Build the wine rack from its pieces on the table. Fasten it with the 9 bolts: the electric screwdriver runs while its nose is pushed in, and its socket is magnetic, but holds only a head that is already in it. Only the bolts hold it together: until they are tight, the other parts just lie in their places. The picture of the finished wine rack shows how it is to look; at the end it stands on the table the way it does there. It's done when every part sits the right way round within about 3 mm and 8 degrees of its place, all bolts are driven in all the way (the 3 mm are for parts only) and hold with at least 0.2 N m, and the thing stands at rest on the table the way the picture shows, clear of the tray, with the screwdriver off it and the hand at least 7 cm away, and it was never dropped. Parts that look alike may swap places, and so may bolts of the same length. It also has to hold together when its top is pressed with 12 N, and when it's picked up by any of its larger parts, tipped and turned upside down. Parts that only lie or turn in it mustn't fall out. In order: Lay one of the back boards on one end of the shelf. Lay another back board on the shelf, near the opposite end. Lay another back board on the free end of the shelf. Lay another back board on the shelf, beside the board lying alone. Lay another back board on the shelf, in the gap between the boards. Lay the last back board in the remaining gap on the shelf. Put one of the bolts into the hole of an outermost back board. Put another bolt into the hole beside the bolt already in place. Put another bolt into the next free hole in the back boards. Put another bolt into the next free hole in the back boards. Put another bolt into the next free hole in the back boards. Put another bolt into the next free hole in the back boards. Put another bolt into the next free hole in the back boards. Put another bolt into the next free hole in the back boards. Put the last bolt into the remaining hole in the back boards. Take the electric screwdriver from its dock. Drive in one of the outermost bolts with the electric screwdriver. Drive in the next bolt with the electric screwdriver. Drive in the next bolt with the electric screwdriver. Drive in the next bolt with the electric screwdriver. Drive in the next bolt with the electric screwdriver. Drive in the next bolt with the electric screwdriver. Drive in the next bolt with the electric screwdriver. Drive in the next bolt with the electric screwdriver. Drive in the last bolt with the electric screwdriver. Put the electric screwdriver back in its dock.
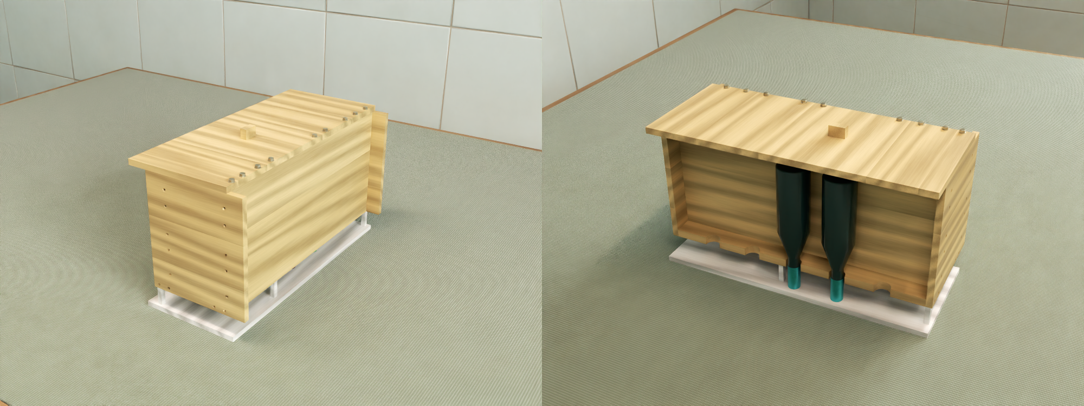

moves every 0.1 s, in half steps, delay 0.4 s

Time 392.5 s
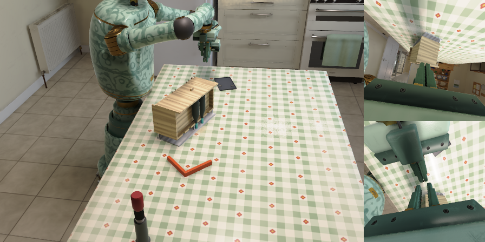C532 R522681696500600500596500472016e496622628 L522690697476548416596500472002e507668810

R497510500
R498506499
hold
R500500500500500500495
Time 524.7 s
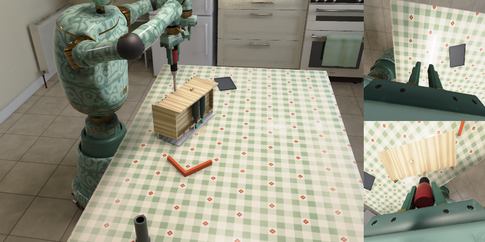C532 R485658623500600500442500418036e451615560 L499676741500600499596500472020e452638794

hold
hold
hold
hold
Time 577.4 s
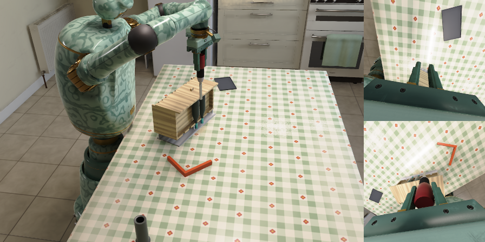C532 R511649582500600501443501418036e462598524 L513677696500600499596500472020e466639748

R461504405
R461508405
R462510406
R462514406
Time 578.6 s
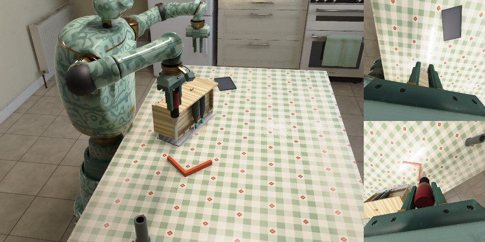C532 R486657521500600501443501418036e421614487 L513677696500600499596500472020e466639748

R462518406
R462518406
R464516407
R464516407
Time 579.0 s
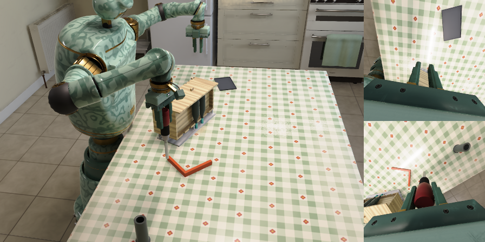C532 R479662501500600501443501418036e409625483 L513677696500600499596500472020e466639748

R464518407
R465518406
R466516409
R468516418
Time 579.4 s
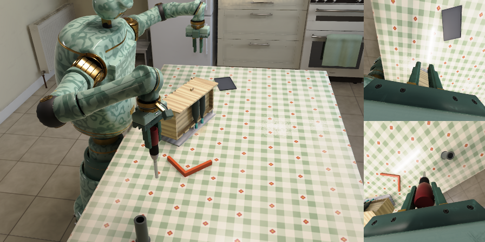C532 R471666481500600501443501418036e400634482 L513677696500600499596500472020e466639748

R474514430
R480508448
R486502466
R492498484
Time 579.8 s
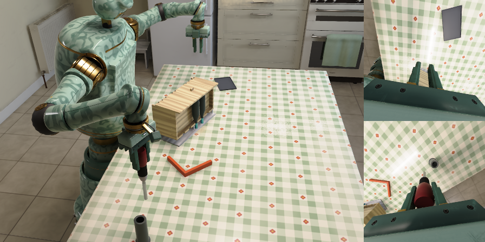C532 R463671462500600501443501418036e397639482 L513676696500600499596500472020e466639748

hold
hold
hold
R500498500
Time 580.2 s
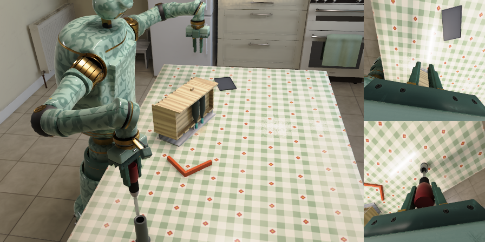C532 R459673452500600501443501418036e397639482 L513676696500600499596500472020e466639748

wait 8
R505506504
R511520506
R509538505
R504550501
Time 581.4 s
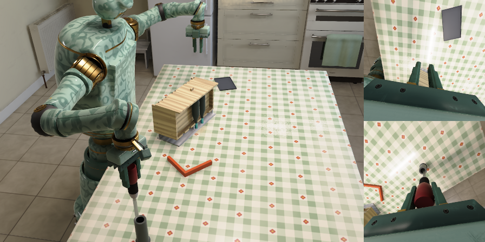C532 R459673452500600501443500418036e397639482 L513677696500600500596500472020e466639748

R500556500
R499556502
R499552502
R499544502
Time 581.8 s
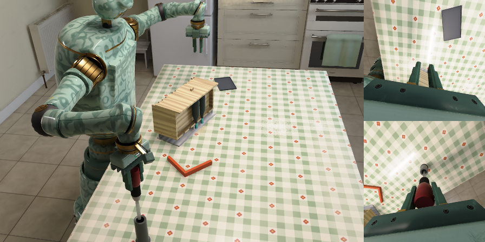C532 R461679452499600501443500418036e397640482 L513677696500600500596500472020e466639748

R497532500
R497522500
R497516500
R500514500
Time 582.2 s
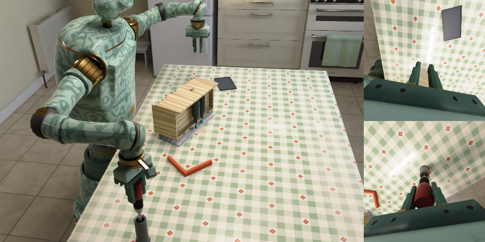C532 R461691452499600501443500418036e395642482 L513677696500600500596500472020e466639748

R500514500
R500516500
R499510502
hold
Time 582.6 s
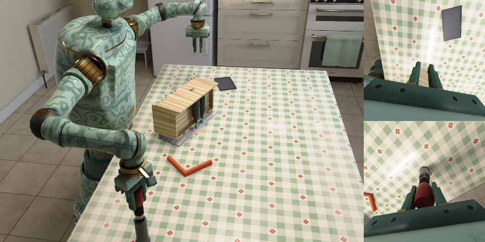C532 R461697452500600501443500418036e395642482 L513676696500600500596500472020e466639748

hold
hold
hold
R498500499500500500526
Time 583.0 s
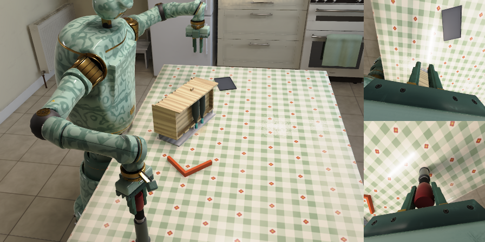C532 R461700452500600501443500418036e395643482 L513677696500600500596500472020e466639748

hold
R499498502
hold
hold
hold
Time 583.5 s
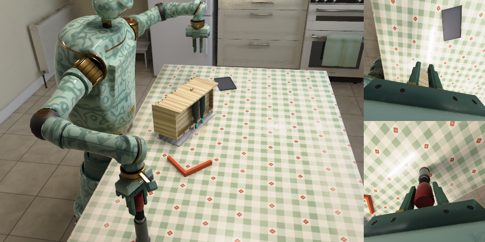C532 R461700452500600501443500418062e395642482 L513676696500600499596500472020e466639748

R500492500
R500470500
R500448500
R499432502
R499424502
R499422502
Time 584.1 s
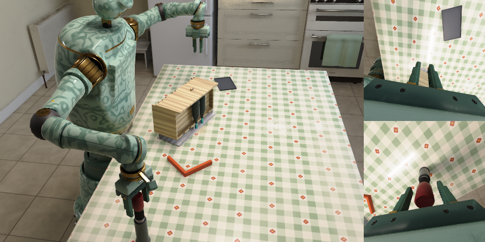C532 R461699452500600501443500418062e395642482 L513677696500600500596500472020e466639748

R499428502
R500442500
R500458500
R500480500
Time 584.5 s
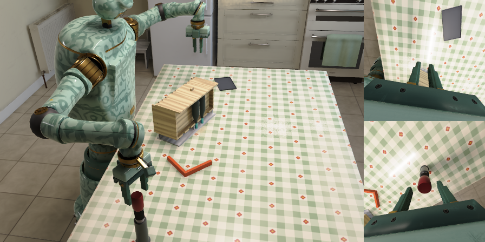C532 R461684452500600501443501418062e396640482 L513677696500600499596500472020e466639748

hold
R498500499
hold
hold
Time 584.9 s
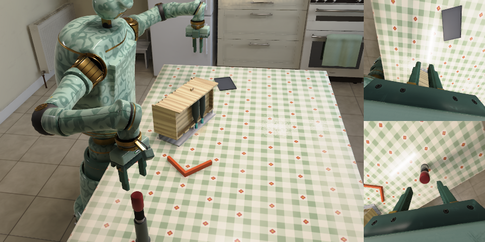C532 R461672453500600501443501418062e398638482 L513677696500600499596500472020e466639748

hold
hold
hold
hold
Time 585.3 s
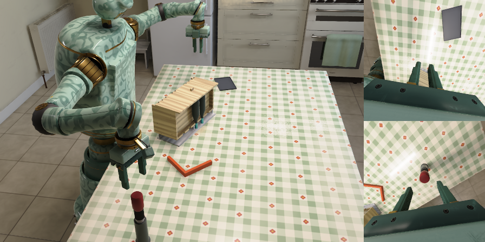C532 R461673452500600501443500418062e398638482 L513677696500600499596500472020e466639748

hold
hold
hold
hold
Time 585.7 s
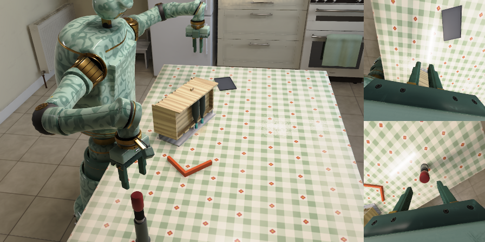C532 R461673452500600501443500418062e398638482 L513677696500600499596500472020e466639748

done
